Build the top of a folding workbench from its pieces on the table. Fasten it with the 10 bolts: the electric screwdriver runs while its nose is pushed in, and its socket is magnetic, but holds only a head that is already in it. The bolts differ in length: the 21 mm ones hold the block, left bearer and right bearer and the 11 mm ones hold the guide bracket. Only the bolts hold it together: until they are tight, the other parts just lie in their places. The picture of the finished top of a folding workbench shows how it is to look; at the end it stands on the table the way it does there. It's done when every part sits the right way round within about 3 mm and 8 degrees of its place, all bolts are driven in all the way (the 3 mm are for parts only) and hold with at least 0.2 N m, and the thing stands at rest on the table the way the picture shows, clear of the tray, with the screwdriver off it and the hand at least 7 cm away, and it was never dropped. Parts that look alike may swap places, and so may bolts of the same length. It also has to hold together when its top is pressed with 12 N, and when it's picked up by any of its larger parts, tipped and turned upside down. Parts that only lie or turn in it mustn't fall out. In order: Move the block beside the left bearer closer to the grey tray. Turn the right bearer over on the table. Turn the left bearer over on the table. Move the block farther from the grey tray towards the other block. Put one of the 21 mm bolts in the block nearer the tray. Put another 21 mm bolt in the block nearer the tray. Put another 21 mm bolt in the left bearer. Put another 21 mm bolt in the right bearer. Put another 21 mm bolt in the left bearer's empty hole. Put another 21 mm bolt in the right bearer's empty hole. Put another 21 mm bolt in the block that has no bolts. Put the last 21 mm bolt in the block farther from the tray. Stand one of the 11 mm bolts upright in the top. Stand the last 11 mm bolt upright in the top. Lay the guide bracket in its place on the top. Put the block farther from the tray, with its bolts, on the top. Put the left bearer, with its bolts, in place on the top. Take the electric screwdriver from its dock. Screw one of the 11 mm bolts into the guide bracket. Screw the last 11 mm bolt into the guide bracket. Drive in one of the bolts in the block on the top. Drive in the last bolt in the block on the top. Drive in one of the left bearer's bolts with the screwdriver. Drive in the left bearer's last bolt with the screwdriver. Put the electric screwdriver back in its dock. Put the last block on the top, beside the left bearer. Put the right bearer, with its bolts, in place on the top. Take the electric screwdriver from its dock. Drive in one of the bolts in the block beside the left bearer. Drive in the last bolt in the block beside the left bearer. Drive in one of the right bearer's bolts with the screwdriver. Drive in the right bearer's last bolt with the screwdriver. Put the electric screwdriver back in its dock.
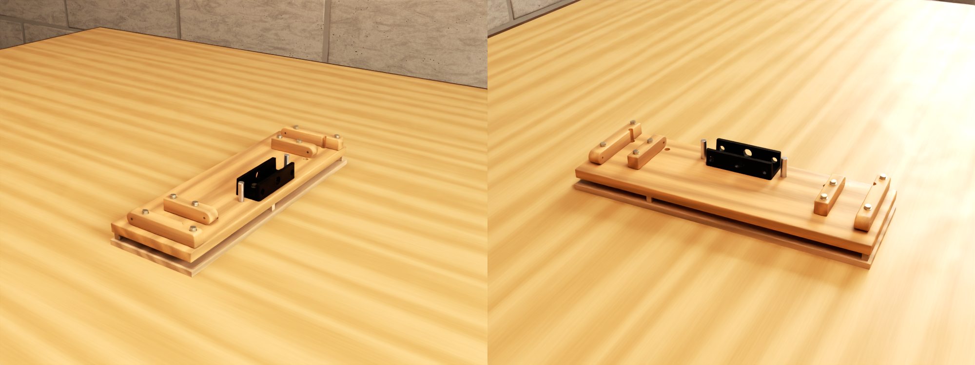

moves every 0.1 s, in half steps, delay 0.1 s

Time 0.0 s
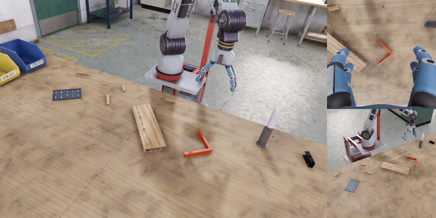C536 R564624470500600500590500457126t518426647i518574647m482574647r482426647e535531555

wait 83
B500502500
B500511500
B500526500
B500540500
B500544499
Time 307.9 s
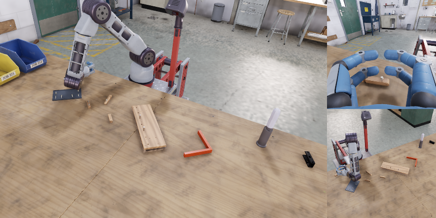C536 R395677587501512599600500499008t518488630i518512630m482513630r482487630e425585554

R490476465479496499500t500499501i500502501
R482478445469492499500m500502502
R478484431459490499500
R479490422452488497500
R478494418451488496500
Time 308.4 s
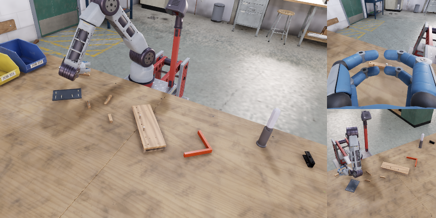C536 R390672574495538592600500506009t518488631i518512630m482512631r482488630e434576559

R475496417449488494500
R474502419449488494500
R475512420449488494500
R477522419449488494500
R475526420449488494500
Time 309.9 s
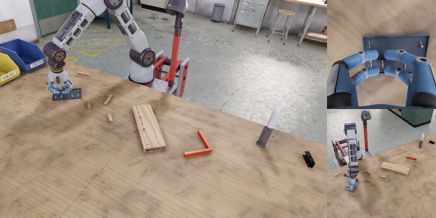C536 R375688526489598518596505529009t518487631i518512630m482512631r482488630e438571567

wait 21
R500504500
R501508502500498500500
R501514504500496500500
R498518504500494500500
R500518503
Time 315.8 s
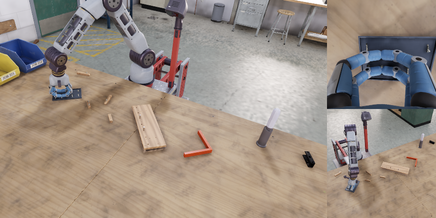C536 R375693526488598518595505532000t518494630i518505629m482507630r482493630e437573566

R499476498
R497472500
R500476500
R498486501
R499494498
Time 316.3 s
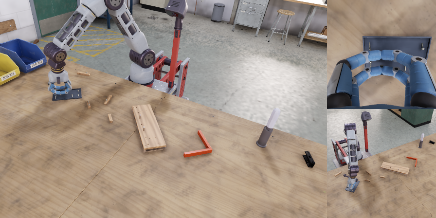C536 R375688526488598518595505532000t518494630i518505629m482507630r482494630e439572567

hold
R500500500
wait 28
R502498499
R504494499500504500500
R512488503504510502500
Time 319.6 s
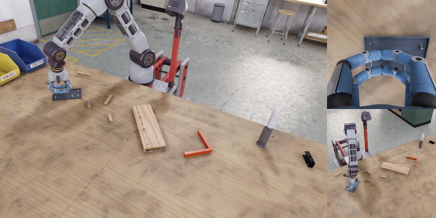C536 R375687526488598518595505532000t518494630i518505629m482507630r482494630e439571568

R527480505512520503500
R544476504520532502500
R558474505524544501500
R565478507528550500500
R566482506530554496500
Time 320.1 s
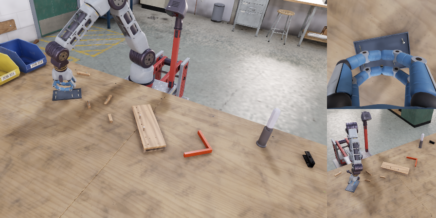C536 R384682528492595532599505510000t518494630i518505629m482507630r482494630e443571566

R565486505532556492500
R564484503533556490500
R564482500530556486500
R564480500528556483500
R561484500528556480500
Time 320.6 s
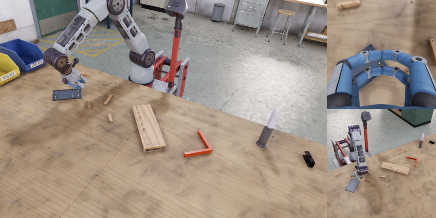C536 R403676529523580555591502458000t518494630i518505629m482507630r482494630e439577557

R560490498525556477500
R556494497523556477500
R553494499521556475500
R550498501519556472500
R550500501516556469500
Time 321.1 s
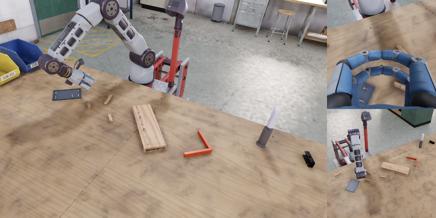C536 R418673528560563550564501423000t518494630i518505629m482507630r482494630e434581555

R547502504514556469500
R545506505511556469500
R543506506508558468500
R545506505505558468500
R543506506502554470500
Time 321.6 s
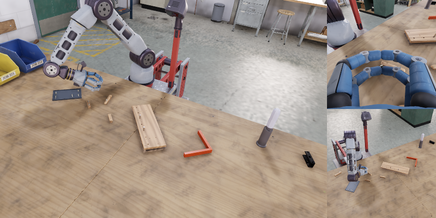C536 R432673528591537518519500402000t518494630i518505629m482507630r482494630e426582560

R541510506499550473500
R533514507499544476500
R525520506498532481500
R517520505497520490500
R508518504498510497500
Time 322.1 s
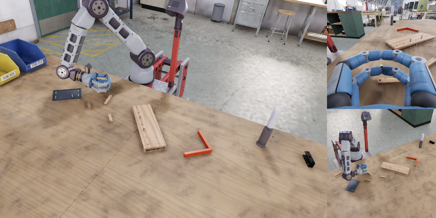C536 R442675528597514478478500402000t518494630i518505629m482507630r482494630e420583567

R502514503
hold
R500502500500500500500
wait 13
R500502500
R500508500
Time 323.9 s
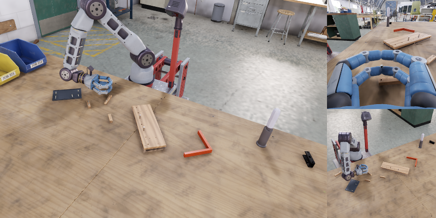C536 R443678529596513474474500404000t518494630i518505629m482507630r482494630e418585567

R500514500
R500520500
R498520501
R498514501
R501506502
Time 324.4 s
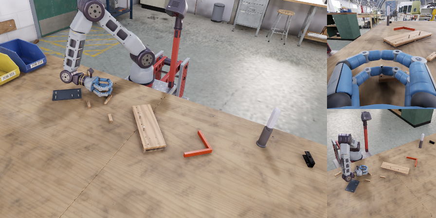C536 R443682529596512474474500404000t518494630i518505629m482507630r482494630e415587566

hold
hold
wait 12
R500502503
hold
R500500500
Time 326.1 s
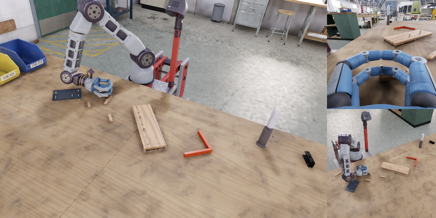C536 R443682529596513474474500404000t518494630i518505629m482507630r482494630e415588565

hold
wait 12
R500504500
R500506500
R500506500
R500502500
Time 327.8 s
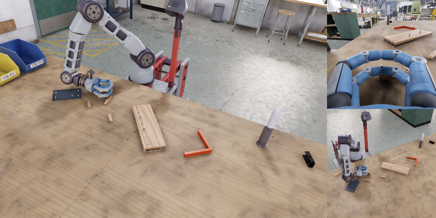C536 R443683529596512474474500404000t518494630i518505629m482507630r482494630e414588565

hold
hold
hold
hold
hold
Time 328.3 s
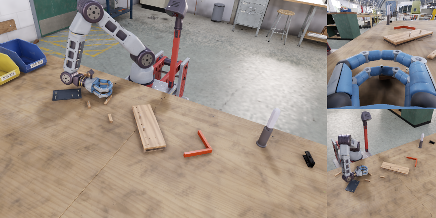C536 R443683529596513474474500404000t518494630i518505629m482507630r482494630e414588565

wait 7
R500502500
R500506500
hold
hold
hold
hold
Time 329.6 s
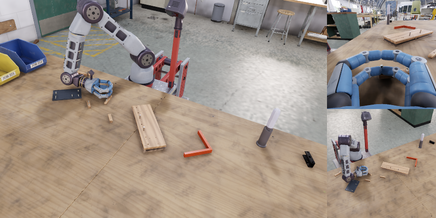C536 R443684529596512474474500404000t518494630i518505629m482507630r482494630e414589565

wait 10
Rt500501499i500498498m500497497r500503497
Rt500495500i500505500m500503499r500497499
Rt500492501i500509501m500507500r500492500
Rm500508501r500491501
Rr500494501
hold
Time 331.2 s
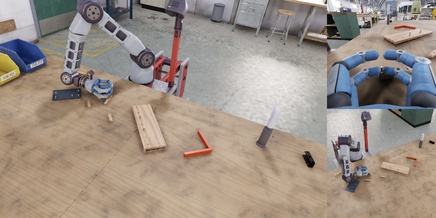C536 R443684529596513474474500404009t518487630i518512630m482512630r482488630e414589565

hold
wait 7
R500498500
R500494500
R500486500
R499476498
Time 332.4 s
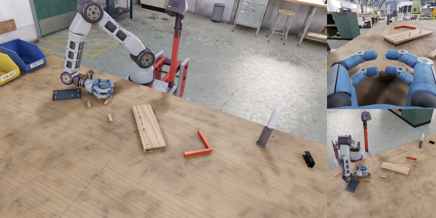C536 R443684529596513474474500404013t518486631i518514631m482515630r482486630e414589565

R499474498
R500478500
R501486502
hold
hold
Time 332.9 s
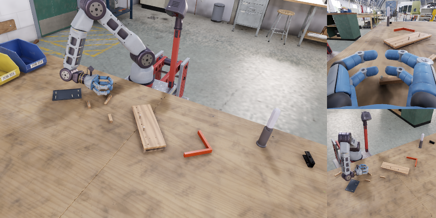C536 R443678529596513474474500404013t518486631i518514631m482515630r482486630e417585567

hold
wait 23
R500496500t500501500
R500490500t500503499i500496499m500497499r500503499
R497482500501494504500t500505498i500493497m500494497r500506497
R490478500502486509500t500506497i500492496m500492496r500508496
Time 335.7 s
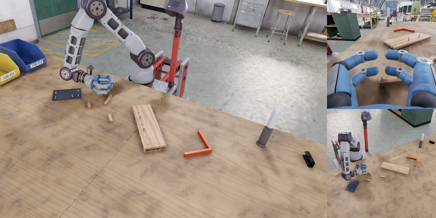C536 R443676529596514475475500403007t518488630i518512630m482513629r482488629e419583568

R482478499502476516500i500493497m500493497r500507497
R472484494502464522500t500497502i500504503m500503503r500497503
R465490492501452527500
R461494493499446531500i500505503r500495503
R459496494496446534500m500502501
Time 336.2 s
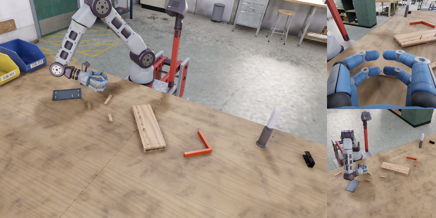C536 R436673529595531504505499400007t518488630i518511631m482511630r482489630e424581564

R459500494493444533500i500501500
R458502495490444533500
R458504495486444531500
R455504498482444529500
R454506500478444527500
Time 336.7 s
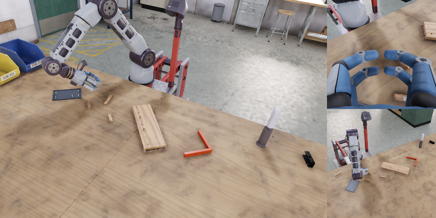C536 R424674529569559542553500415009t518487631i518513631m482512631r482488631e432580557

R453508502474444525500
R454514503472444522500
R454516503471444518500
R453516502470444516500
R450518501467444513500
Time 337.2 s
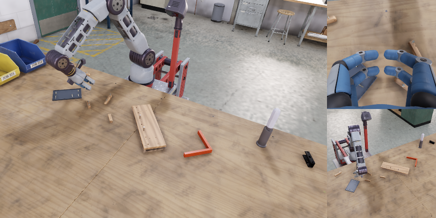C536 R410678530530581550587497452010t518487631i518513631m482512631r482488631e441575559

R447518501466446509500
R444520501467446506500
R446520499467448503500
R452520500469452499500
R459520499475462497500
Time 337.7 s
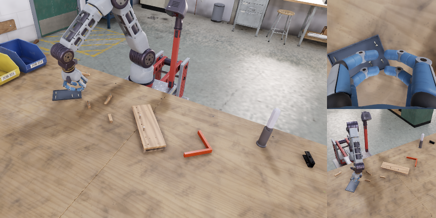C536 R395683530505595532600495499010t518487631i518513631m482512631r482488631e445570566

R470520501483474498500
R484516502490486500500
R494510502496494501500
R498504501
hold
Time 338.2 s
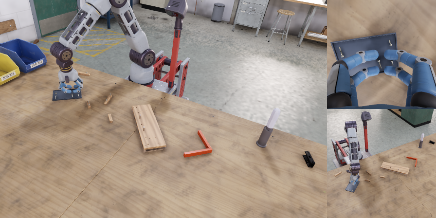C536 R390688530501598521598495517010t518487631i518513631m482512631r482488631e443569569

hold
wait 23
R497504500500496500500
R496506501500490500500
R494512502500486500500
R494518502500486500500
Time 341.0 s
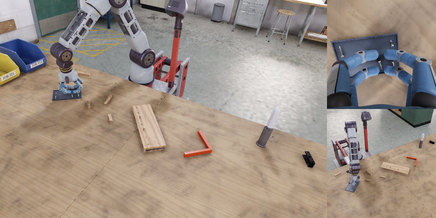C536 R389688530501598521598495520010t518487631i518513631m482512631r482488631e443569569

R497518502500490500500
R498514501
hold
hold
R500500500
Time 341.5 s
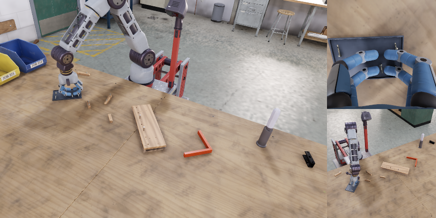C536 R388692530499598522596495527010t518487631i518513631m482512631r482488631e441570568

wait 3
R499500498
R499504498e502510503
R500510500
R500510500
hold
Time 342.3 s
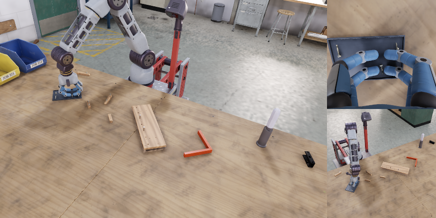C536 R388693530499598521596495527010t518487631i518513631m482512631r482488631e441572568

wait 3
Rr500499501
hold
Rt500503500i500498500m500498500r500501501
Rt500505500i500495500m500495500r500504501
Rt500505500i500495500m500495500
Rt500504500i500495500m500495500r500505501
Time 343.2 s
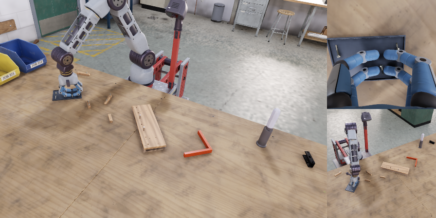C536 R388693530499598521596495527004t518491631i518510631m482510631r482490630e441572568

Rt500504500i500495500m500495500r500505501
Rt500500499i500498499m500498499r500501499
Rt500502498i500495497m500495497r500504498
Rt500502497i500495496r500504496
Rm500495497r500505497
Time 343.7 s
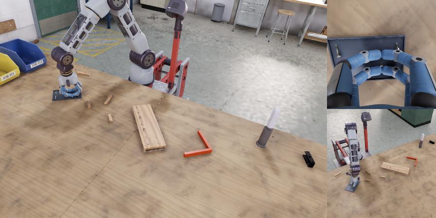C536 R388693530499598521596495527000t518493630i518506631m482507631r482493630e441572568

Rt500503498i500495497m500494497r500506497
Ri500494496m500493496r500507496
R500500500t500504498i500493496
R500496500m500492495r500508496
R498488501
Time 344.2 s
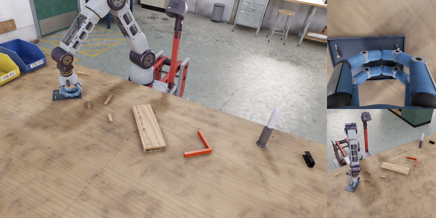C536 R388693530499598521596495527000t518494630i518505629m482506630r482493630e441572568

R498478501
R500472500
R502474499
R502480499
hold
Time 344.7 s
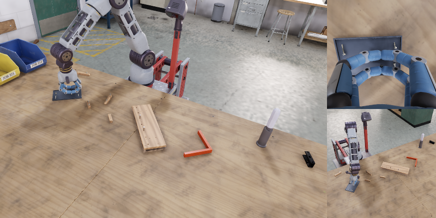C536 R388688530499598521596495527000t518494630i518505629m482506630r482493630e443570570

R500498500
hold
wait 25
R501498502
R501492504503502500500
R498484517510504503500
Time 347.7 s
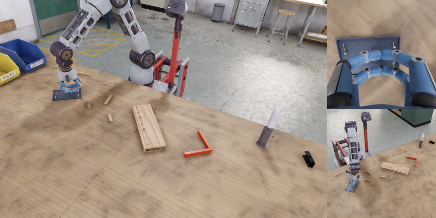C536 R388687531499598522596495527000t518494630i518505629m482506630r482493630e444570570

R495476532518508506500
R494470551529512510500
R492468570538516513500
R489468580546518512500
R489470583549520510500
